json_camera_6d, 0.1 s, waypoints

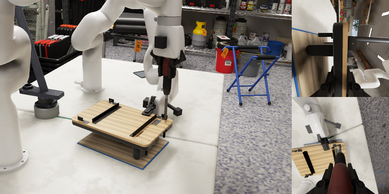R 71 -91 1021, -2 94 35, 80 23 -55, 33. L 7 70 1139, -39 39 -84, 4 -90 -43, 23. Camera 610, 5 -91 -40
{"right": {"position": [0.071, -0.091, 1.021], "rotation": [0.599, -0.272, 0.753, 0.801, 0.226, -0.555], "gripper": 0.033}, "left": {"position": [0.007, 0.070, 1.139], "rotation": [0.921, 0.200, -0.335, 0.038, -0.901, -0.433], "gripper": 0.023}}

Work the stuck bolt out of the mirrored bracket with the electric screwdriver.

{"right": {"position": [0.069, -0.088, 1.021], "rotation": [0.612, -0.270, 0.743, 0.790, 0.248, -0.561], "gripper": 0.000}, "left": {"position": [0.007, 0.071, 1.139], "rotation": [0.922, 0.197, -0.333, 0.030, -0.894, -0.446], "gripper": 0.000}}
